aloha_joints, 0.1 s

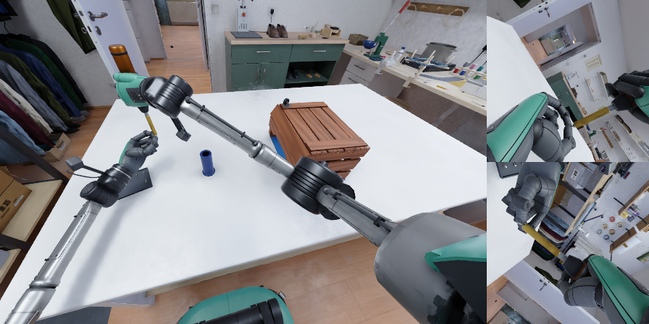R joints 67 3 -52 84 15 -41 -63, 684 136 1035, 99 1 -12, -2 99 -15, 0, tips 35 64 103, 20 38 68, 5 36 68, -9 32 63, -22 31 61. L joints 23 26 -16 86 137 -25 -6, 625 133 902, 26 -93 24, -96 -26 4, 0, tips 18 -40 106, 21 -51 108, 7 -45 63, -10 -43 57, -22 -42 51. Torso joints 198. Base. Head -14 37. Camera 162 -21 1244, 65 -19 -74, -23 -97 4
[0.407, 0.453, -0.278, 1.502, 2.388, -0.443, -0.103, 0.00, 0.018, -0.040, 0.106, 0.021, -0.051, 0.108, 0.007, -0.045, 0.063, -0.010, -0.043, 0.057, -0.022, -0.042, 0.051, 1.167, 0.055, -0.899, 1.461, 0.267, -0.721, -1.103, 0.00, 0.035, 0.064, 0.103, 0.020, 0.038, 0.068, 0.005, 0.036, 0.068, -0.009, 0.032, 0.063, -0.022, 0.031, 0.061, 0.198, 0.000, 0.000, 0.000, -0.239, 0.652]

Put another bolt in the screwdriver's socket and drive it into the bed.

[0.405, 0.459, -0.280, 1.512, 2.387, -0.436, -0.096, 0.00, 0.019, -0.044, 0.104, 0.021, -0.046, 0.104, 0.007, -0.045, 0.063, -0.011, -0.043, 0.056, -0.021, -0.042, 0.051, 1.169, 0.056, -0.898, 1.462, 0.274, -0.727, -1.103, 0.00, 0.034, 0.065, 0.102, 0.020, 0.045, 0.056, 0.005, 0.047, 0.059, -0.010, 0.043, 0.053, -0.022, 0.041, 0.048, 0.198, 0.000, 0.000, 0.000, -0.239, 0.651]
